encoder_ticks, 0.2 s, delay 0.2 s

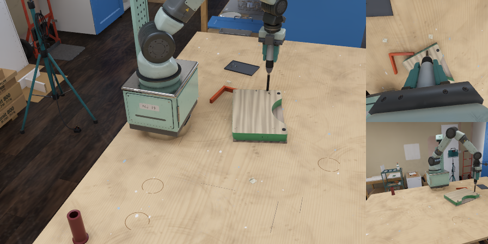R joints -31 37 16 106 -14 38 149, 347 303 960, 1 3 -100, 100 -8 0, 32. Camera 557 -1236 1749, -30 76 -58, 94 34 -5
1694,2468,2232,3251,1889,2480,3747,32

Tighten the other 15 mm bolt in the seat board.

1692,2470,2230,3252,1887,2478,3749,0
